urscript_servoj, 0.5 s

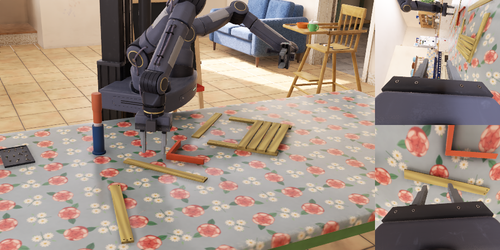R joints 13 42 -67 106 48 43 -21, 246 -547 827, -1 0 -100, 98 20 -1, 52. L joints 50 61 38 71 31 86 -30, 521 225 981, 0 -100 0, -1 0 -100, 46. Torso joints 511. Base. Camera 802 -1833 1446, -30 88 -36, 94 33 2
servoj([0.2349, 0.7417, -1.1704, 1.8449, 0.8325, 0.7535, -0.3653]) # right
rq_move(134) # right
servoj([0.8658, 1.0574, 0.6611, 1.2474, 0.5390, 1.5021, -0.5261]) # left
rq_move(148) # left
set_torso([0.511])
set_base([0.000, 0.000, 0.0000])

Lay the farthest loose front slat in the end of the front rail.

servoj([0.1450, 0.8963, -1.3054, 1.7515, 0.9648, 0.9028, 0.3675]) # right
servoj([0.8660, 1.0586, 0.6609, 1.2469, 0.5385, 1.5026, -0.5272]) # left
